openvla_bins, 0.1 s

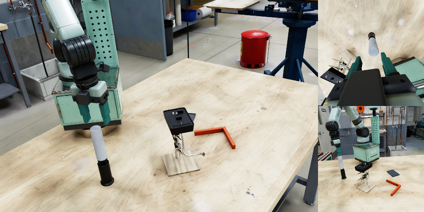R -193 38 923, 10 84 54, -95 -7 29, 58. Camera 727, -9 -87 -49

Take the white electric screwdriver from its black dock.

127 132 130 127 128 128 158
